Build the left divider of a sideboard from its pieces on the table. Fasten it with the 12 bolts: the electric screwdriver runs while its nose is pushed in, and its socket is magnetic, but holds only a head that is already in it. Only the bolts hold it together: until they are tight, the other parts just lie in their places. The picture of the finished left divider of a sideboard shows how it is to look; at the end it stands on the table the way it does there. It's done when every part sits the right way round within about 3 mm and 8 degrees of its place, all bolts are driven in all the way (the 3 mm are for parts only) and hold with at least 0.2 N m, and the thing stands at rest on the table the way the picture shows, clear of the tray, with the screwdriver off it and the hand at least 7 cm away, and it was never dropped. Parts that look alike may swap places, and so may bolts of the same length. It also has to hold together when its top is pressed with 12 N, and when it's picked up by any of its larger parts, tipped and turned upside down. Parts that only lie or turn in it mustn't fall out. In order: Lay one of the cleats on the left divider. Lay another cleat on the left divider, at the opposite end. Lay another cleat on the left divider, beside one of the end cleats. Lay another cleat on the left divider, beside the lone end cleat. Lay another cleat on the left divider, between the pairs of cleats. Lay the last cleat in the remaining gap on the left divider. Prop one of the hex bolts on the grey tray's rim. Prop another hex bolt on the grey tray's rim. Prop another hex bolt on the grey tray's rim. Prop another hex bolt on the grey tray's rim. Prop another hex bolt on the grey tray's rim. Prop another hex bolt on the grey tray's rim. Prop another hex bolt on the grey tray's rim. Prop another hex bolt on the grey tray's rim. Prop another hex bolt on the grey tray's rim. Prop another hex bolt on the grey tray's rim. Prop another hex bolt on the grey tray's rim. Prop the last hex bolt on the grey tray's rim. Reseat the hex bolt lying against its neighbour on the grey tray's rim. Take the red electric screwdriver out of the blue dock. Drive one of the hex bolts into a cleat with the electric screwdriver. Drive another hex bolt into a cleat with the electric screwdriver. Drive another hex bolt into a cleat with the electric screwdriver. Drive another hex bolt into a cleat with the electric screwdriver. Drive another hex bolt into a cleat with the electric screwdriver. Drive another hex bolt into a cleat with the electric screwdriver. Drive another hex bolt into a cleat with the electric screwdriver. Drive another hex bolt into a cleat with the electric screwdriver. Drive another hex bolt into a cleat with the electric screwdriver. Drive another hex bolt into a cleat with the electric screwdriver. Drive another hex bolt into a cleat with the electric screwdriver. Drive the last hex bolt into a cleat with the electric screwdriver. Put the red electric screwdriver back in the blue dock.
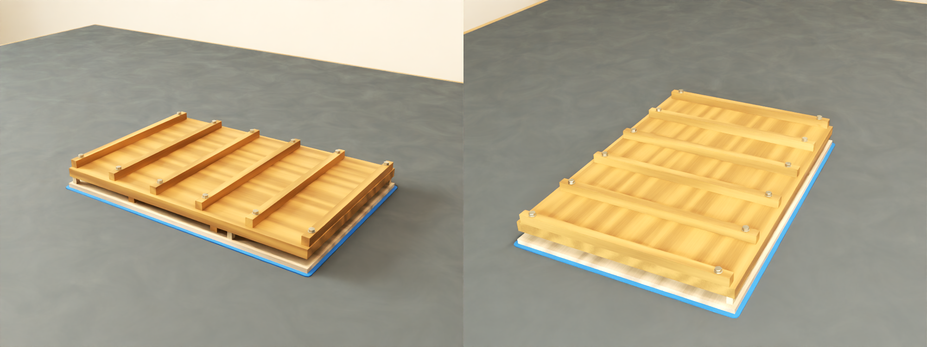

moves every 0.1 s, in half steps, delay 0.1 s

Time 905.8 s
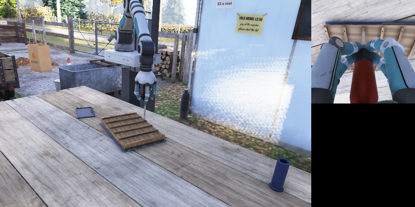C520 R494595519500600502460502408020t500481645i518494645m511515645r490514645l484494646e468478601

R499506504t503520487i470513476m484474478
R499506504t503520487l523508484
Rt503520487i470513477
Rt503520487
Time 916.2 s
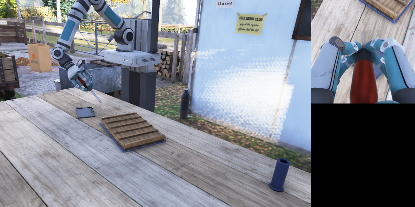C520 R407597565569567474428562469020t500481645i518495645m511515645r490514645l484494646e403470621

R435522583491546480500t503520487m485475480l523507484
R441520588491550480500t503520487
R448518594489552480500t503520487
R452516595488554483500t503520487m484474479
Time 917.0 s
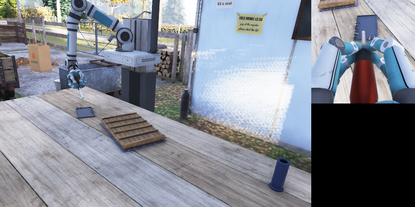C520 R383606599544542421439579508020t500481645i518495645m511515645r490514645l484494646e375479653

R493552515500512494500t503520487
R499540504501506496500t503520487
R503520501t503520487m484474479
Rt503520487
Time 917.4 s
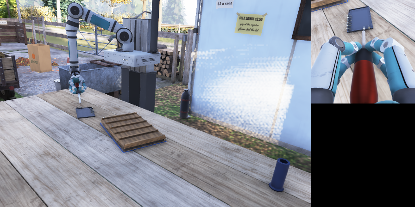C520 R380617603536538415446583514020t500481645i518495645m511515645r490514645l484494646e367491658

Rt503520487
Rt503520487
Rt503520487m485474479
Rt503520487l523508484
Rt503520487
Rt503520487
Rt503520487
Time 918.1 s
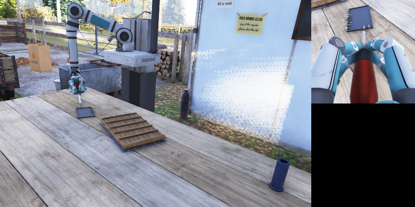C520 R380617603536539415446583514020t500481645i518495645m511515645r490514645l484495646e367492658

Rt503520487
Rt503520487
Rt503520487r519477478
Rt503520487
Rt503520487
Rt503520488
Rt503520488
Rt503520487m485475480l523507484
Rt503520487i471513477m486476481
Rt503519488r518477479
Rt503519488m485475480l523507485
Rt503519488
Rt503519488
Rt503519488
Rt503519488
Rt503519488m486475481
Rt503519488
Rt503519488
Rt503519488
Rt503519488
R502498499t503519488
R507500489t503519488
R511504477t503519488
R511504477t503519488
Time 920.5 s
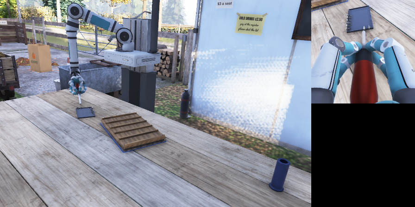C520 R381617602536539415446583514020t500481645i518495645m511515645r490514645l484495646e367492657

R507502485t503519488m485475481
R506500492t503519488
Rt503519488
R503500497t503519488m485475480
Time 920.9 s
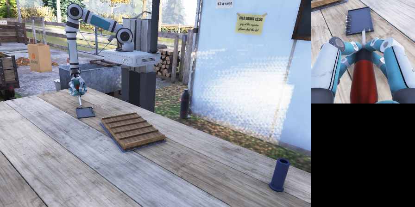C520 R382618598536539415446583514020t500481645i518495645m511515645r490514645l484495646e368493653

Rt503519488
Rt503519488
Rt503519488
Rt503519488
Rt503519488
Rt503519488
Rt503519488
Rt503519488
Rt503519488
Rt503519488
Rt503519488
Rt503519488
R502498499t503519488
R501500497t503519488
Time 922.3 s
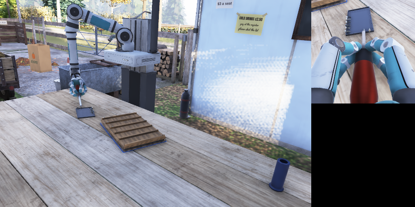C520 R383618597536539415446583514020t500481645i518495645m511515645r490514645l484495646e368493653

R503500497t503519488
R503500497t503519488
R501500497t503519488
R501500497t503519488
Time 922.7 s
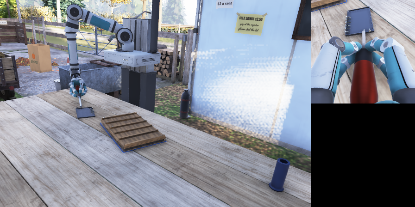C520 R383619596536539415446583514020t500481645i518495645m511515645r490514645l484495646e368493652

R501500497t503519488
R503500497t503519488
Rt503519488
R502500499t503519488
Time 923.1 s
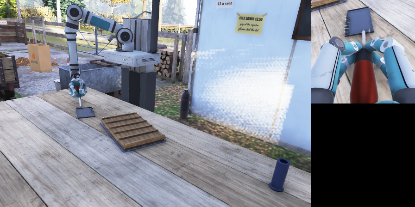C520 R383620595536539415446583514020t500481645i518495645m511515645r490514645l484495646e368494651

R502500499t503519488
R502500499t503519488
R501500497t503519488
R501500497t503519488
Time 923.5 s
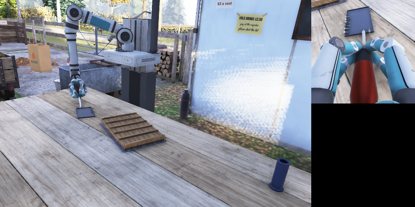C520 R383620595536539415446583514020t500481645i518495645m511515645r490514645l484495646e367494650

R503500497t503519488
Rt503519488
Rt503519488
Rt503519488
Rt503519488
Rt503519488
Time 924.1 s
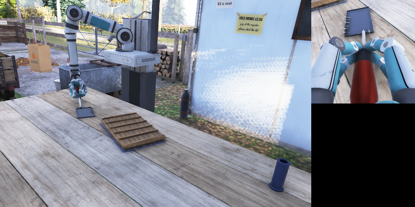C520 R383620595536538415446583514020t500481645i518494645m511515645r490514645l484495646e367495650

Rt503519488
Rt503519488
Rt503519488
Rt503519488
Rt503519488
R503500497t503519488
R504502494t503519488
R506504492t503519488m485474479
Rt503519488
Rt503519488i471514477
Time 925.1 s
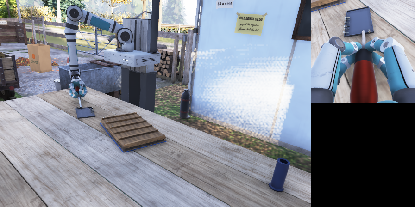C520 R384620594536538415446583514020t500481645i518494645m511515645r490514645l484495646e367495649

Rt503519488m484475480
Rt503519488
R504500499t503519488
R503496503t503519488
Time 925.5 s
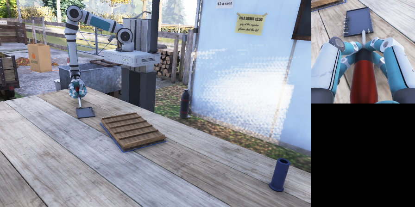C520 R383621594536538415446583514020t500481645i518494645m512515645r490514645l484495646e367495649

R502492506t503519488
R500488506t503519488m485475480
R499482509t503519488
R499474509t503519488
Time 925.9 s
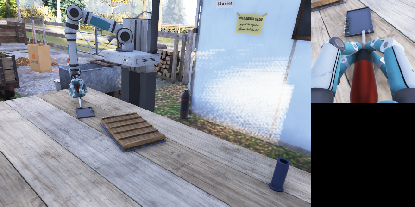C520 R383619595536538415446583514020t500481645i518495646m511515645r490514645l484495646e368494650

R500470506t503519488
R500470506t503519488
R501478504t503519488
Rt503519488
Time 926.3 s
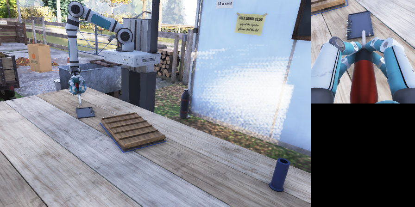C520 R383614596536539415446583515020t500481645i518495646m511515645r490514645l484495646e370488652

R503496501t503519488
Rt503519488
Rt503519488
Rt503519488
Rt503519488
Rt503519488
Rt503519488
Rt503519488
Rt503519488
